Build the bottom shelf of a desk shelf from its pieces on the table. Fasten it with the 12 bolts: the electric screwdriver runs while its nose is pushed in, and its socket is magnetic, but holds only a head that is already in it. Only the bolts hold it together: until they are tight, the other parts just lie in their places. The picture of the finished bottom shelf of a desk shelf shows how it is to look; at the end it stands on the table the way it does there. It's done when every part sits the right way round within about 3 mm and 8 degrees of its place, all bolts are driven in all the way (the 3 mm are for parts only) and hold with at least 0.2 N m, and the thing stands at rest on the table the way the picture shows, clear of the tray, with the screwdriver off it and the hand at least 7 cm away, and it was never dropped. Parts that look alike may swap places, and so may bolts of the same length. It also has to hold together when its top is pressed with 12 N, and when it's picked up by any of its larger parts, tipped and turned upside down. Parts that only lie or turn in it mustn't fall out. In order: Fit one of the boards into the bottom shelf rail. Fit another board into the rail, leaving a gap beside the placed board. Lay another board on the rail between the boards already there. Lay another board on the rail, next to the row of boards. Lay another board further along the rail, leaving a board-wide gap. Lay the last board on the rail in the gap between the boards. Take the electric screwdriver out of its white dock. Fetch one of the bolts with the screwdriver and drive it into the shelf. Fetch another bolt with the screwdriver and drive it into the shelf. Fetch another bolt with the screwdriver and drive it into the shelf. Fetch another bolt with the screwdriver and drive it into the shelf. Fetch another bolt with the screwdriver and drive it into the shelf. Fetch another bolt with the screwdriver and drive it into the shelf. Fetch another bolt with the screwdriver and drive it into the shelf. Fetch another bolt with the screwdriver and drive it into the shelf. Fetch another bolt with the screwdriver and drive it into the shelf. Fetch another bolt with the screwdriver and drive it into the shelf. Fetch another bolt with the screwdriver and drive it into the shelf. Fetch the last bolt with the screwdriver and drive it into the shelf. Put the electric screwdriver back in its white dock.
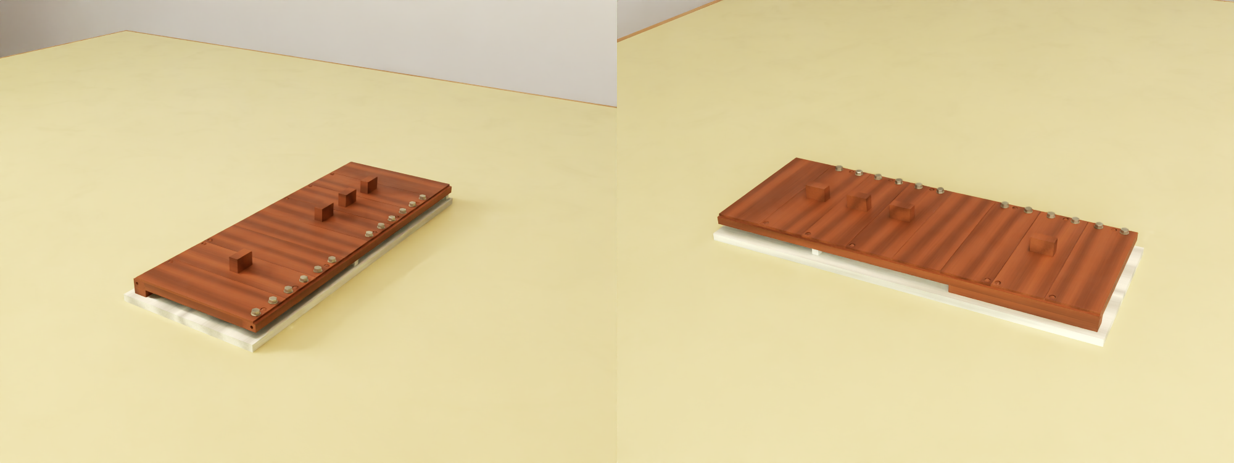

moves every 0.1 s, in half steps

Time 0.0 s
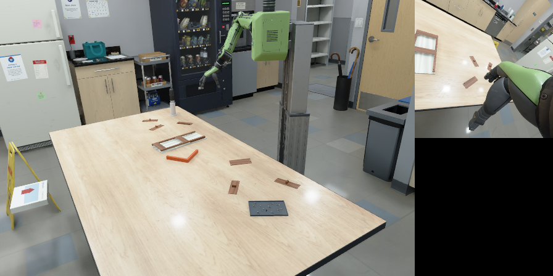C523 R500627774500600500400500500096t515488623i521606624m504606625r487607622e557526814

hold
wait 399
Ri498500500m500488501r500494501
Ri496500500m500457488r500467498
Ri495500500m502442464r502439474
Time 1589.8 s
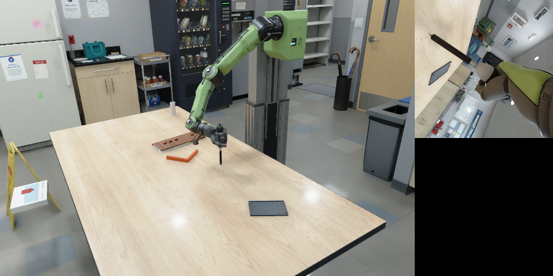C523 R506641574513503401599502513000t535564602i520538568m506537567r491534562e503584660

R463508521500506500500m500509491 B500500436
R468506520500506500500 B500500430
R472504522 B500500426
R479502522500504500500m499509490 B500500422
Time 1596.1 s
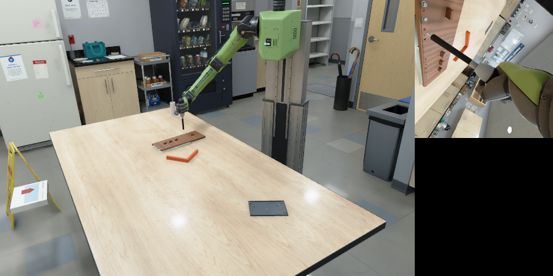C523 R442644704421505439561503421000t535564602i520538568m505537567r490534561e514586762

hold
Rm500509491
Rr500510493
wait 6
Rm501509491
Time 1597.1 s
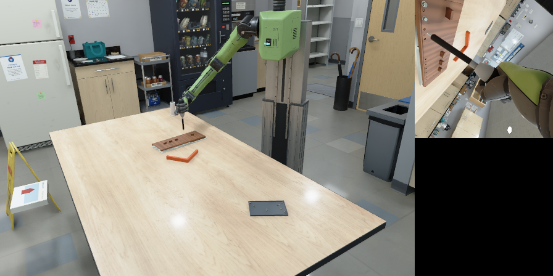C523 R442644704421505439561503421000t535564602i520538568m505537567r491534561e514586762

hold
Rr499510492
Ri501507491
hold
Rm500509490
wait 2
Rm499509490
hold
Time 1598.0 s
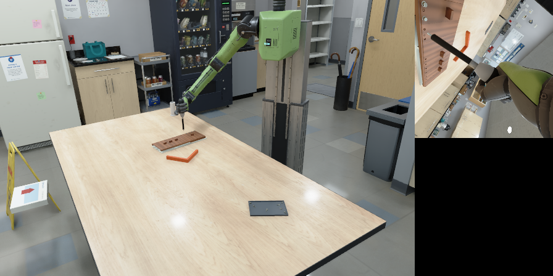C523 R442644704421505439561503421000t535564602i520538568m505537567r491534561e514586762

Rr498510492
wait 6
Rr499510493
hold
hold
Ri501506490m501509490
Rr500510492
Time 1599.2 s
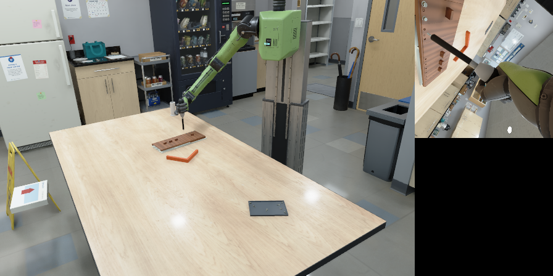C523 R442644704421505439561503421000t535564602i520538568m505537567r490534562e514586762

hold
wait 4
Rm499509491
hold
hold
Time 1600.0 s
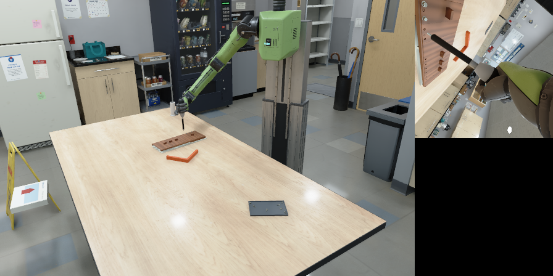C523 R442644704421505439561503421000t535564602i520538568m505537567r491534561e514586762

Rr499510493
hold
hold
Rr498510492
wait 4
Rm500509490
Ri501507490r499510492
hold
hold
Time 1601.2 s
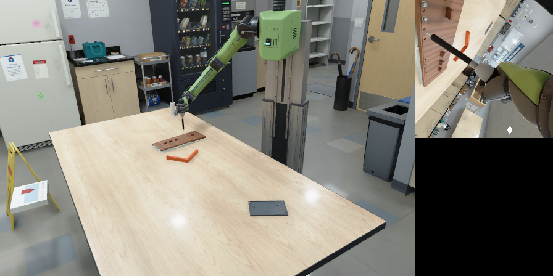C523 R442644704421505439561503421000t535564602i520538568m505537567r490534561e514586762

hold
hold
Rm501509491r500510493
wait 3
Rr499510492
R500500497m500509490
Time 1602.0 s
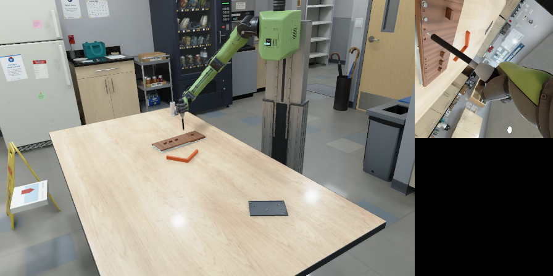C523 R442644704421505439561503421000t535564602i520538568m506537567r491534561e514586762

R501504494500502500500
R501508489498504501500
R502510486500506500500m499509490
R500510487500506500500
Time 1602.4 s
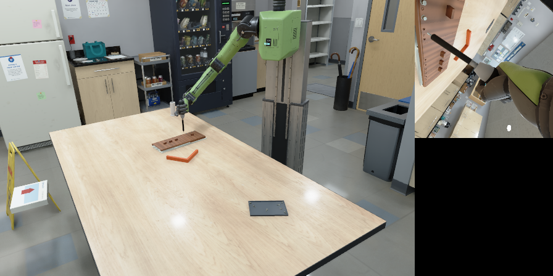C523 R442646702419504441559503419000t535564602i520538568m506537567r491534561e515588761

R501510494
R502510499502504499500i500507490
R500506500
hold
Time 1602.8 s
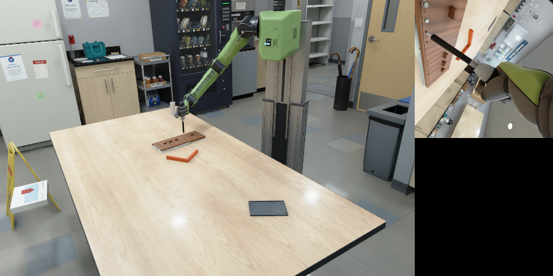C523 R442648701418504443557503418000t535564602i520538568m505537567r491534561e516590760

Rr498510492
hold
hold
Ri501507490
hold
hold
Rm501509491
Rr500510493
hold
hold
hold
Ri501507490
hold
Rm500509490
Rr499510492
hold
Rm499509490
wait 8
Ri502507490m500509491
hold
Rr498510492
hold
hold
Ri501507490
hold
hold
Rr499510492
hold
hold
Ri500507491m501509490
hold
Rr500510492
hold
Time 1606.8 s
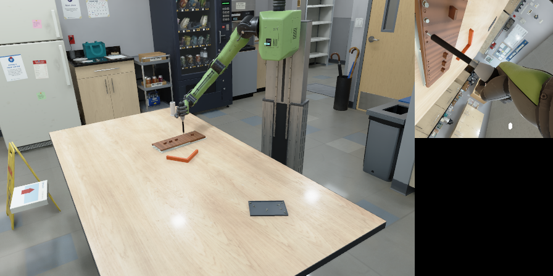C523 R442648702418504443557503418000t535564602i520538568m506537567r491534561e516590760

hold
Rm500509490
hold
hold
hold
Rm499509490r499510493
Ri501506490
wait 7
Rr498510492
hold
Rm500509491
hold
Rr499510492
hold
Rm501509490
hold
hold
Ri501507490r500510492
hold
hold
Rm500509491
R500500500499502498500
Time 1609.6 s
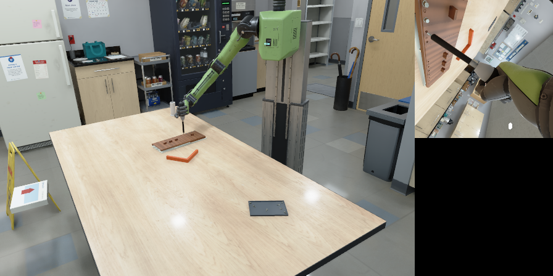C523 R442648702418504443557503418000t535564602i520538568m506537567r491534561e516590760

R500502500
R500504500
Rm499509490r499510493
R502502499502502499500
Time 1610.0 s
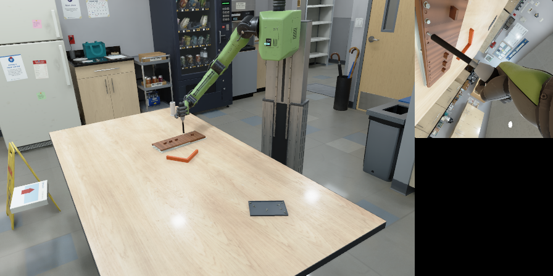C523 R442648702417504444556502417000t535564602i520538568m506537567r491534561e516591759

R500500497
R502500499
R503500500
R502500503
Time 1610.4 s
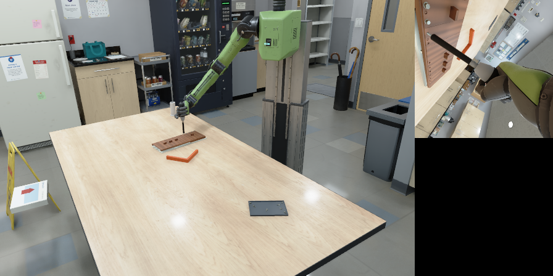C523 R442649701417504444556502417000t535564602i520538568m505537567r491534562e516591759

R500500503r498510492
R498498501
R496498498
R499498498
